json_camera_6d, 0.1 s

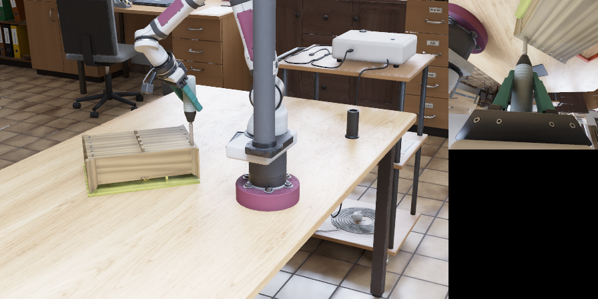R -87 -123 1847, 45 63 63, -65 -25 72, 36. Camera 1517, -2 -93 -35
{"arm": {"position": [-0.087, -0.123, 1.847], "rotation": [-0.610, 0.738, -0.290, -0.649, -0.255, 0.716], "gripper": 0.036}}

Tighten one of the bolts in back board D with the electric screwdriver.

{"arm": {"position": [-0.086, -0.121, 1.848], "rotation": [-0.610, 0.738, -0.290, -0.649, -0.254, 0.717], "gripper": 0.027}}
